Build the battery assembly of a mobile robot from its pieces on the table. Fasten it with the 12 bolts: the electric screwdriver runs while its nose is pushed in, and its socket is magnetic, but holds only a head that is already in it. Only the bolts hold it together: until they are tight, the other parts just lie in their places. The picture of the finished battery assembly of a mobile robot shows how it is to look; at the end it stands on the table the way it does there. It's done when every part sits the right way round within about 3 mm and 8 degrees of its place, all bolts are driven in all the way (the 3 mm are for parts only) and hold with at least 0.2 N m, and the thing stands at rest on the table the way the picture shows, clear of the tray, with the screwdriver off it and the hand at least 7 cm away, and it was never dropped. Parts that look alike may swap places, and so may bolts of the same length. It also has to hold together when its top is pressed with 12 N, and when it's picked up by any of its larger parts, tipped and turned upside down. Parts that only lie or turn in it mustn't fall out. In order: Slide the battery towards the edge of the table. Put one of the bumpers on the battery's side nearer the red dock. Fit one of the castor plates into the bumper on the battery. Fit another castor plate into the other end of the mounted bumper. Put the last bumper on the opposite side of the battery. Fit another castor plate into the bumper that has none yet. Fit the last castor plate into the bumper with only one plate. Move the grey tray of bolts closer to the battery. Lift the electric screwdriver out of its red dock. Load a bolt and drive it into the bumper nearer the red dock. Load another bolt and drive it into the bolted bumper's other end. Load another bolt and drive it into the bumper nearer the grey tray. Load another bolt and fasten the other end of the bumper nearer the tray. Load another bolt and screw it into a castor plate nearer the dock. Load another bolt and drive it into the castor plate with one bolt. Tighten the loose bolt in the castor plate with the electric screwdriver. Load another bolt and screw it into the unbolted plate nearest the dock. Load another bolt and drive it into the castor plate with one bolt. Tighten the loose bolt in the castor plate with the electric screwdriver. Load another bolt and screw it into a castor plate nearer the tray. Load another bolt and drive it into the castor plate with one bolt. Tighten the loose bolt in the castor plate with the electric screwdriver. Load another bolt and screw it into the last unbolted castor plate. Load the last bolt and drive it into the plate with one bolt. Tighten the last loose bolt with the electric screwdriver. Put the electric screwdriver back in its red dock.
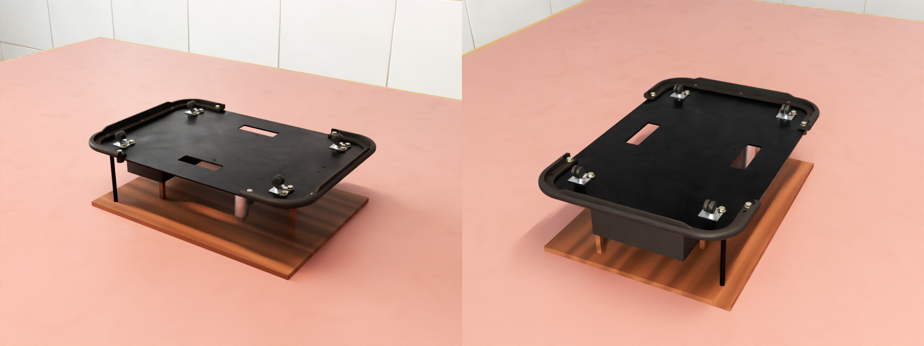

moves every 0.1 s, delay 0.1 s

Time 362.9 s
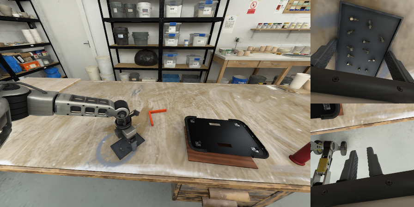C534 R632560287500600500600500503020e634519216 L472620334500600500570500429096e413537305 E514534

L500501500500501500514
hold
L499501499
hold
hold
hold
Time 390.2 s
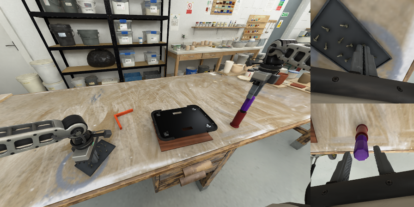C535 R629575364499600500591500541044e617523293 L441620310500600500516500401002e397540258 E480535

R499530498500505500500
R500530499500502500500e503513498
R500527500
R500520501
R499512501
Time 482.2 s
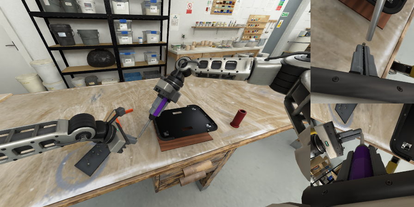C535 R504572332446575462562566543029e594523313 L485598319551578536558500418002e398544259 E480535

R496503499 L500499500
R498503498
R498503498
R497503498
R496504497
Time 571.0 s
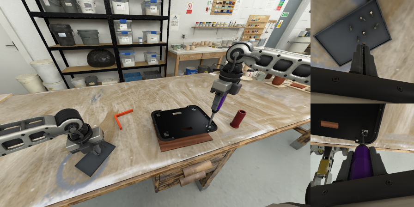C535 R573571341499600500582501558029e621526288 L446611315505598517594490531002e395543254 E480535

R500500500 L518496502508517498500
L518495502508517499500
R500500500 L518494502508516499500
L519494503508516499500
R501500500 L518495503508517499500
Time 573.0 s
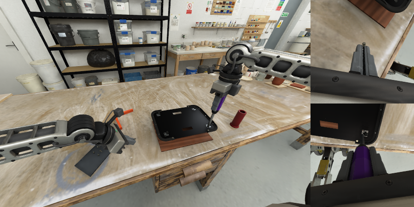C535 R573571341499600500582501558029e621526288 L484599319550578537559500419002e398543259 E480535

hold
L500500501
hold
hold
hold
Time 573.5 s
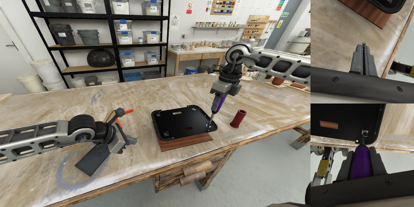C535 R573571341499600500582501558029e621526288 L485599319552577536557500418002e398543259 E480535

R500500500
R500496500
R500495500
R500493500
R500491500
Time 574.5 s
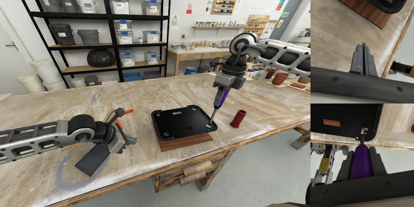C535 R574564340499600500582501558029e621524288 L485599319552578536558500418002e398543259 E480535

R500499500
hold
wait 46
R495498499499500501500
R484494498498500503500
R472493497496500506500
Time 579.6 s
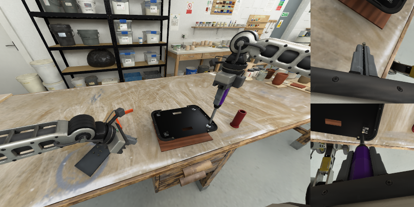C535 R570563340497600498582503558029e619523289 L485599319552578536558500418002e398543259 E480535

R461497495493500509500e488488513
R454501494492500511500
R452501494492500512500
R452502494492500512500
R452502495493500512500e483493516
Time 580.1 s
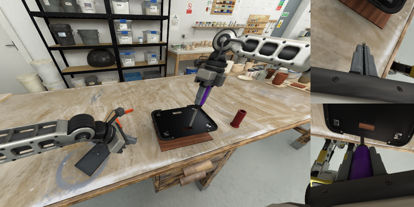C535 R547562337478596484579527556029e612518298 L485598319552578536558500418002e398543259 E480535

R452501495493500512500
R452500495492500512500
R452501495492500512500
R452501495492500512500
R454502494493500511500e479501515
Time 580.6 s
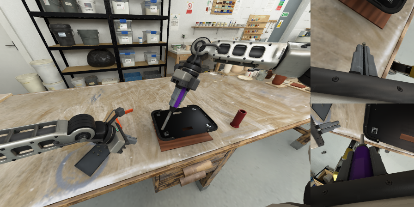C535 R520563334459586470570551550029e601517307 L485598319552578536558500418002e398543259 E480535

R458505494494501510500
R467509493496501507500
R479513492498500504500
R489513493
R496507497
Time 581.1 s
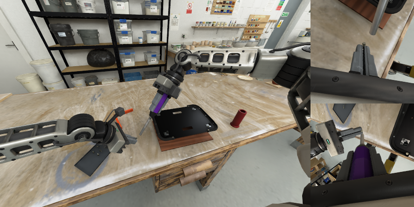C535 R505569330450579465564561546029e594519312 L485598319552578536558500418002e398543259 E480535

hold
hold
hold
hold
R500499500
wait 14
R497501502
R494503503
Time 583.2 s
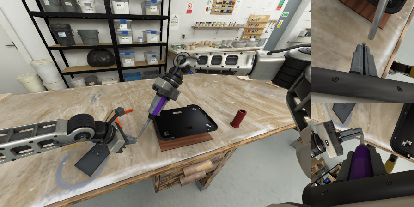C535 R504570331450579465564561546029e593519312 L485598319552578536558500418002e398543259 E480535

R494504502
R496504500
R498504499
R498504498
R498504498
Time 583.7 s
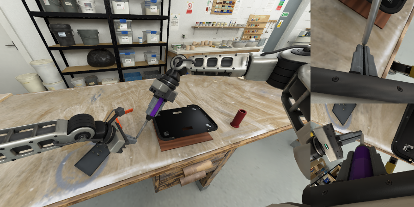C535 R502572331450579465564561546029e591520313 L485598319551578536558500418002e398543259 E480535

R497505497
R496506496
R496506496
R497505496
hold
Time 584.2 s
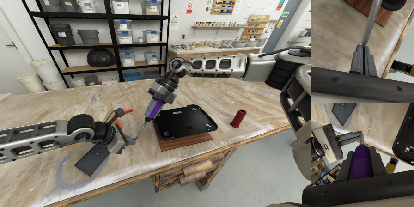C535 R501573330450579465564561546029e591520314 L484599319551579535558500418002e398543259 E480535

R498504498
hold
R498503499
R499503499
R501500500
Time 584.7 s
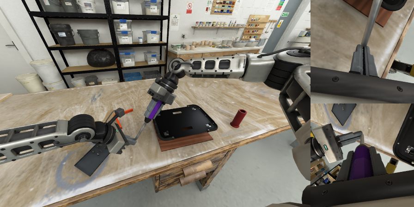C535 R501574330450579465564562546029e591521314 L484599319551579536558500418002e398543259 E480535

R502497500
R502497500
hold
hold
hold
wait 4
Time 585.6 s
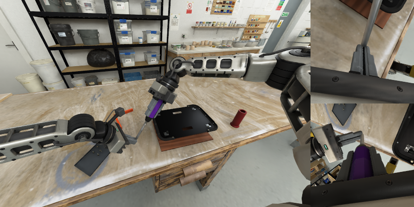C535 R501573330449579465564562546029e591520314 L485598319551578536557500418002e398543259 E480535

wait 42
L500499500500500500515
L500499500500500500513
hold
hold
R502496502
R508488505
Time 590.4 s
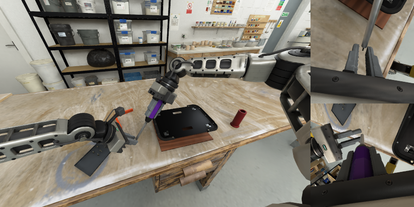C535 R501573330450579465564561546029e591520314 L485598319551578536557500418015e398543259 E480535

R517482508501500498500 L497499498
R530481509504500495500e514487489 L488495492500499500500
R539483508506500492500 L480493489499496500500
R544485506507500490500 L481497493496490500500
R546488506507500489500 L486503499493484500500
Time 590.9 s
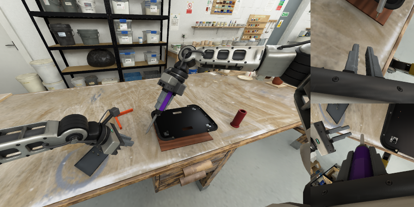C535 R518564334459587472570550550029e600515308 L479596316549579538563498423015e394542254 E480535

R547490508507500489500 L488506503492482499500e499498500
R547492508507500489500e517497485 L488507503493482499500
R547494508508500488500 L488506502493482500500
R547497508508500488500 L489506501493483500500
R549502509507500489500 L489507502493483499500
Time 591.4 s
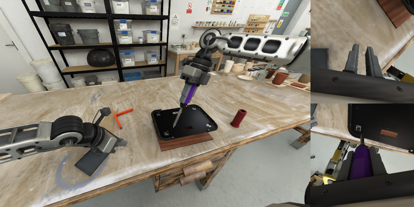C535 R541560338476596484578529555029e609515299 L473599317537583541584489446015e394541254 E480535

R549503511507500489500 L488505503493482499500
R548505511508500489500 L488505502492482500500
R544505510507500489500 L489505502492482500500
R537504507506500491500 L489506501493482500500
R528503505504500494500e508504491 L488506501493483500500
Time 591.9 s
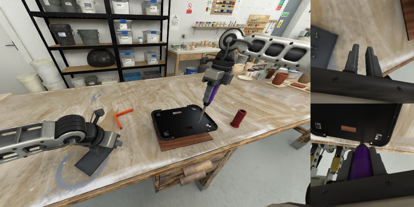C535 R568563344496600498582504558029e617521292 L466602318524589539597482483015e395542255 E480535

R514501502502500497500 L488506501493483499500
L488506502493482499500
L489506501493482500500
R500499500 L489506501493483500500
L489506501493483499500
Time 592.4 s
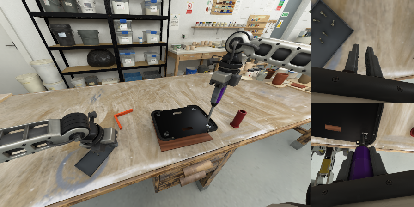C535 R572564344499600500582501558029e618521290 L459606319512594533596481518015e396544256 E480535

L489506501492482499500
L489505500492482500500
L489505500493483500500
L489506501493483500500
L490506501493482499500
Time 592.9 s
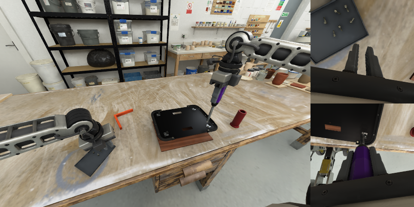C535 R572564344499600500582501558029e618521290 L453609319504597522584485552015e399545259 E480535

L490505500493482499500
L489505500493483500500
L489505500493483500500
L490506500493482499500e504499505
L490506500493482499500
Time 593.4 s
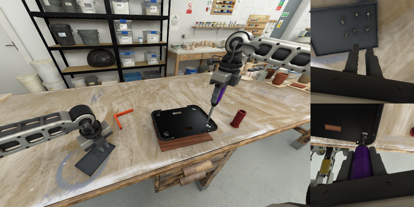C535 R572564344499600500582501558029e618521290 L448612319501599511564492576015e400546261 E480535

L491504501493484500500
L492503501494487500500
L494503500496490500500
hold
L500500500500498500500
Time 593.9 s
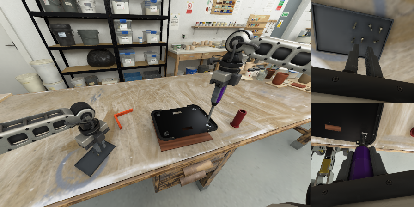C535 R572563344499600500582501558029e618521290 L444614319500600500543500590015e402546262 E480535

hold
hold
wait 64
R500500500 L499501499500500500494
R501503500 L499508499500501500500
R502507500 L499514499500502500500
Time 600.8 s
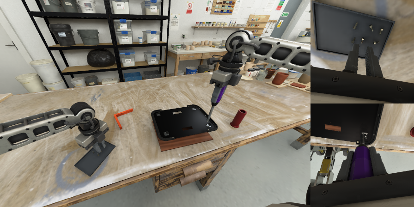C535 R572563344499600500582501558029e618521290 L444614319500600500543500590007e402547262 E480535

R501509500 L500514499
R501508499 L500511499
R500505499 L500507500
R500503500 L500503500500500500493
R500502500
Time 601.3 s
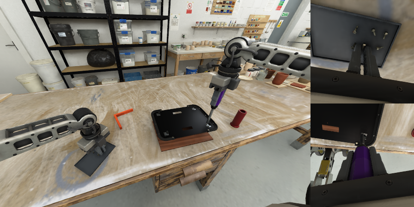C535 R572568344499600500582501558029e619523290 L444620319500600500544500590001e403549262 E480535

R500502500
R500502500
hold
R500500500
hold
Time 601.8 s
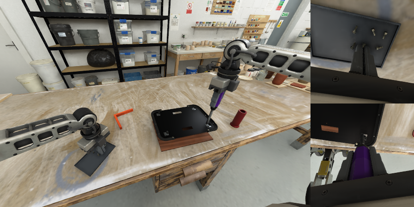C535 R573569344499600500582501558029e619523290 L444620319500600500544500590002e403549262 E480535

hold
hold
hold
hold
hold
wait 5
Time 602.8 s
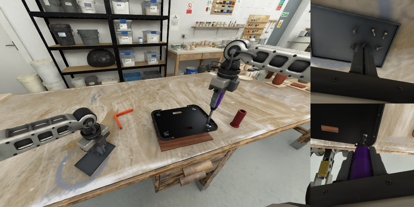C535 R573569344499600500582501558029e619523290 L444620319500600500544500590002e403549262 E480535

hold
hold
hold
hold
L500500500
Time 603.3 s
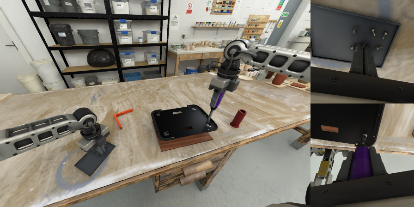C535 R573569344499600500582501558029e619523290 L444620319500600500544500590002e403549262 E480535

L501490500500501500500
L502478500501502500500
R500499501 L505478500503508500500
R499500501 L508487501505514500500
R499500500 L511494502507517500500
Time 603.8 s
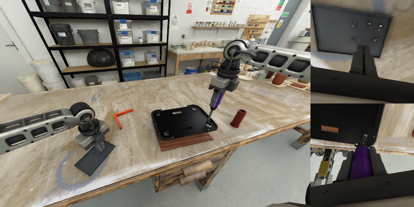C535 R572569345499600500582501558029e619523290 L447612319500600506557495582002e401546261 E480535

R500500499 L512495501508518501500
L512496501507518501500
R501500500 L512496501507517500500
L512496501507517500500
R499500500 L512495501507518501500
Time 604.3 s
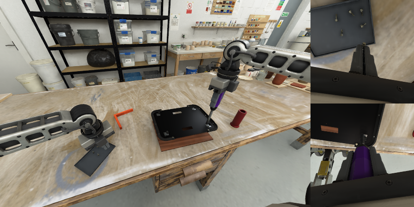C535 R573570344499600500582501558029e619523290 L453610320503598518579487560002e400545260 E480535

L513495501507518500500
R500499499 L512496501508517500500
R501499500 L512496500508517500500
L513496499507518500500
R500501500 L513496500507518501500e499496499
